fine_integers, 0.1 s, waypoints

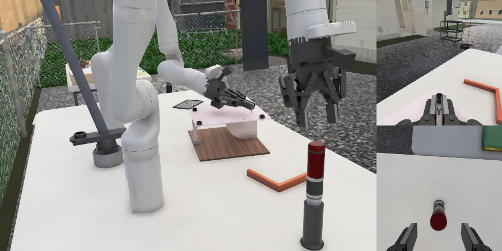R 351 -638 286, 2 -23 -97, -100 -6 0, 60. L 458 -131 170, 62 -71 -33, -76 -65 0, 6. Camera -79 -1207 510, 28 91 -32, 95 -31 -6
35100,-63814,28552,21718,-20356,2497,6043,45761,-13057,17033,20326,-9285,14379,604

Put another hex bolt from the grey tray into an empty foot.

35085,-63835,28553,21796,-20356,2490,6042,47542,-15252,16918,20421,-9173,14288,497
